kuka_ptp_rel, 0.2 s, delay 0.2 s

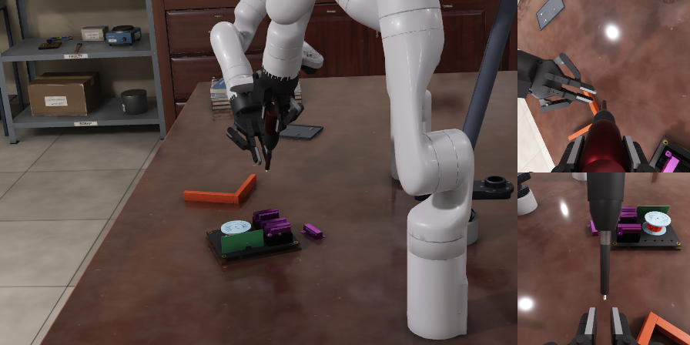R joints -46 57 -50 107 -1 54 118, 398 -240 857, -28 67 -68, 92 38 0, 13. L joints 69 19 21 110 -36 27 -66, 351 -118 983, 19 -47 -86, -67 58 -46, 37. Camera 175 1571 1524, 12 -92 -36, -99 -10 -7

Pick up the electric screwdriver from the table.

R: PTP_REL {A1 0.01, A2 0.03, A3 0.02, A4 0.10, A5 0.02, A6 -0.13, A7 0.01}
L: GRIP(0.0)
